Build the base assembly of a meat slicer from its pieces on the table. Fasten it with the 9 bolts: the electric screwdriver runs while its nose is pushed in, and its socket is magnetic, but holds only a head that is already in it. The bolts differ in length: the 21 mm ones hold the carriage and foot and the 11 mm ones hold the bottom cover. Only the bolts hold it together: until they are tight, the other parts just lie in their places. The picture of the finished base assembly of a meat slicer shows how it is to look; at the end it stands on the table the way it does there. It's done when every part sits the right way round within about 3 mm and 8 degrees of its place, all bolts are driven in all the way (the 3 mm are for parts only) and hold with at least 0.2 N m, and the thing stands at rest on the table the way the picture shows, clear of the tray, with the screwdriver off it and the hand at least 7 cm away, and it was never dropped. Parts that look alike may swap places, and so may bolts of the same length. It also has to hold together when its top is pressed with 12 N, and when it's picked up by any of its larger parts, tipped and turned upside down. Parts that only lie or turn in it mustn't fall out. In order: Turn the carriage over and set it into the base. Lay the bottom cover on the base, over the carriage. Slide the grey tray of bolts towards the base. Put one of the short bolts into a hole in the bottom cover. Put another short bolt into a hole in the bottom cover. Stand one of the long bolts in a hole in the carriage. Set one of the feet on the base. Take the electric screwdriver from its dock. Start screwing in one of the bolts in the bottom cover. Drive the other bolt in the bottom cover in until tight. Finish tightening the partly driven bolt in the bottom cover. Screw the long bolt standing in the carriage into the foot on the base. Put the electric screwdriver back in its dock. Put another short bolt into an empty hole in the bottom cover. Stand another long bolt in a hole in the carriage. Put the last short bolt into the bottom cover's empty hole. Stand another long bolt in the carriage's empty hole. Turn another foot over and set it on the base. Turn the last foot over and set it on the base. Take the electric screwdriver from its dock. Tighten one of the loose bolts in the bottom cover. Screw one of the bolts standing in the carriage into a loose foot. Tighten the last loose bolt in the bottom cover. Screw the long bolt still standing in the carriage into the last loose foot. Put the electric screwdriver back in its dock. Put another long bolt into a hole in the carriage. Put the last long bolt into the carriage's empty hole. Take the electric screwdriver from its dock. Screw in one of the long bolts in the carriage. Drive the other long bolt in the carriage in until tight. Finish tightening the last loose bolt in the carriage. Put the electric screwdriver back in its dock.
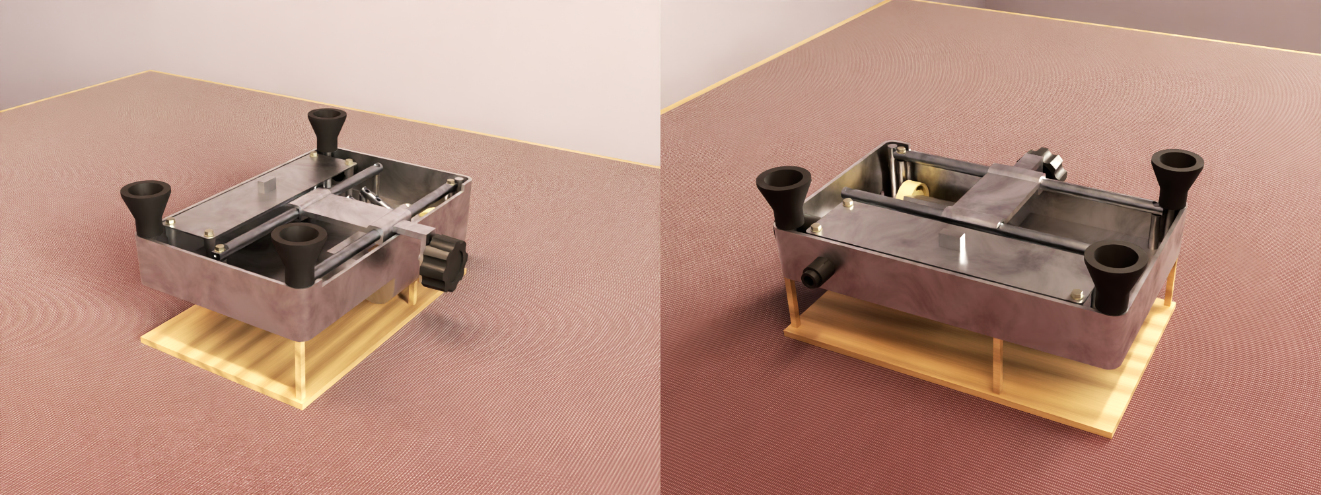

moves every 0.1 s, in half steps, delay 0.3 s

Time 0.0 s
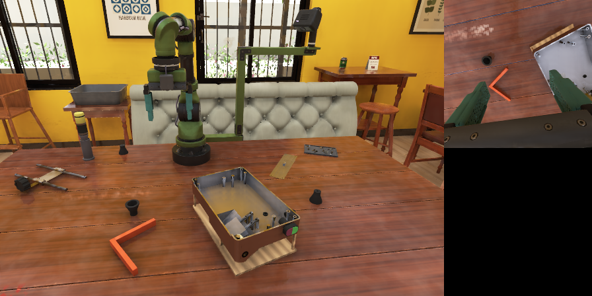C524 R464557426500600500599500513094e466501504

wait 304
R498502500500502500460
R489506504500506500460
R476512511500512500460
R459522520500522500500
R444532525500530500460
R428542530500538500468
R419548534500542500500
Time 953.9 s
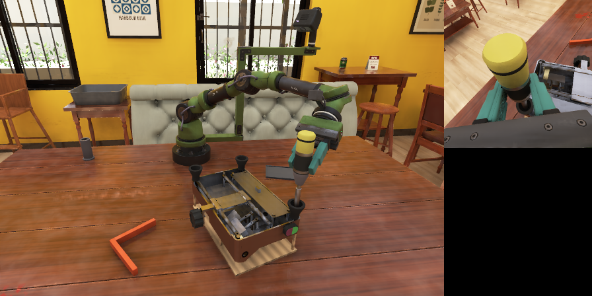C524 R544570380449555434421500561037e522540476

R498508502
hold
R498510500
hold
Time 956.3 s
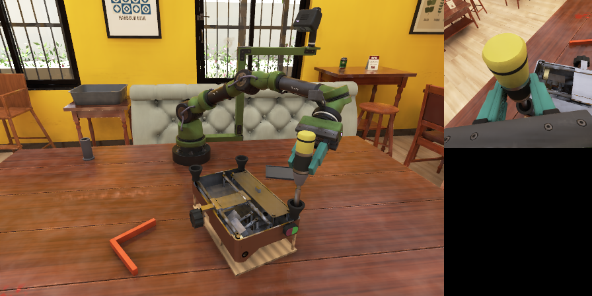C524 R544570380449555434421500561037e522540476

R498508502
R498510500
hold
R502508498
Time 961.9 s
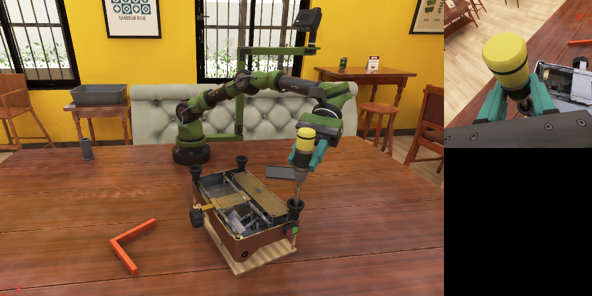C524 R544568380449556435421500562037e521540476

R500506502
R498506500
hold
R500506500
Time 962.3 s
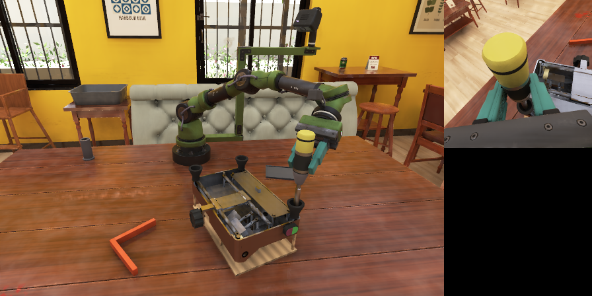C524 R544570381449556434421500561037e522540476

hold
R500508502
hold
hold
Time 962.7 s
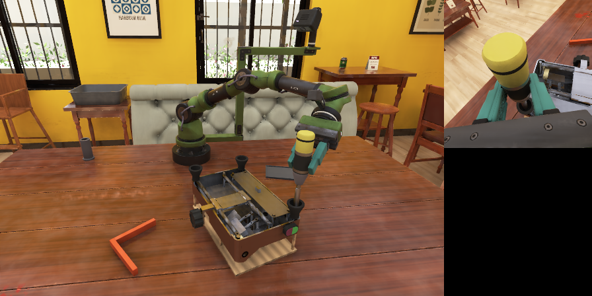C524 R544570381449555434421500561037e522540477

hold
R498508500
hold
R498508498
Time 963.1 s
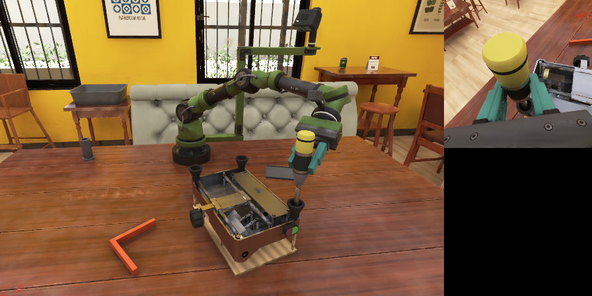C524 R544570381449555434421501561037e522539477

hold
R500510500
R502510502
hold
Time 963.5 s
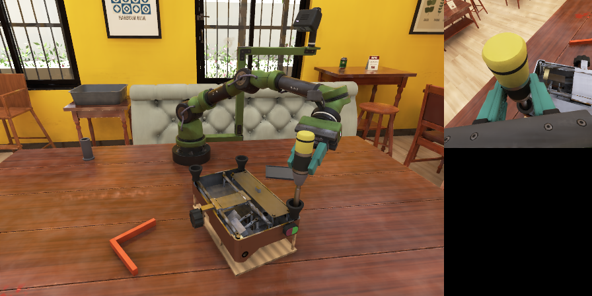C524 R544570380449555434421501561037e522539477

hold
R502510502
hold
hold
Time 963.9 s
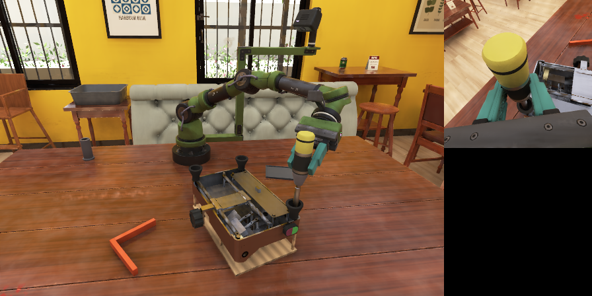C524 R544570380449555434421500561037e522540477

R500510502
hold
hold
hold
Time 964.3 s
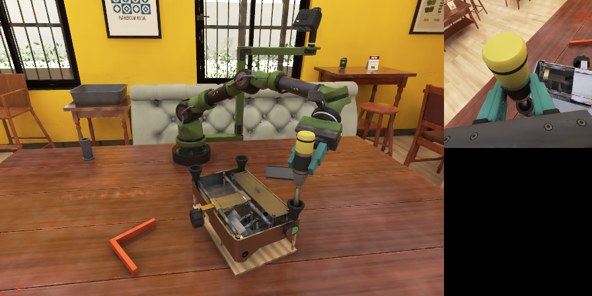C524 R544570381449555434421500561037e522540477

R500508500
R500504500
R500504500
R502506502
